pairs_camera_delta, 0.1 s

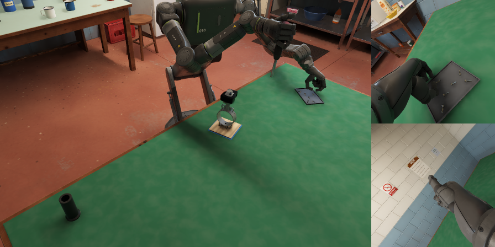R 414 -340 979, 95 15 -26, -30 53 -79, 0, tips 65 95 80, 22 48 76, 5 43 73, -12 43 72, -30 50 75. L 689 -173 1481, -3 87 48, -98 -12 16, 4, tips 17 -34 106, 18 -61 108, 6 -44 74, -10 -40 66, -21 -39 59. Base. Camera 835, 0 -77 -64

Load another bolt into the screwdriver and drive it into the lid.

R: position x=+2 y=-3 z=+1 rotation rx=+0.2 ry=-0.3 rz=-0.1 thumb thumb_x=-1 thumb_y=+0 thumb_z=+0 index index_x=+0 index_y=+0 index_z=-2 middle middle_x=+0 middle_y=+1 middle_z=-3 ring ring_x=+0 ring_y=+1 ring_z=-2 little little_x=+0 little_y=+0 little_z=+0 | L: position x=+0 y=-1 z=-1 rotation rx=+0.0 ry=+0.1 rz=-0.1 grip=+1 thumb thumb_x=+0 thumb_y=+1 thumb_z=+1 middle middle_x=+0 middle_y=+0 middle_z=+0 ring ring_x=+0 ring_y=+0 ring_z=+0 little little_x=+0 little_y=-1 little_z=-1 | base forward=+0 left=+0 turn_left=+0.0
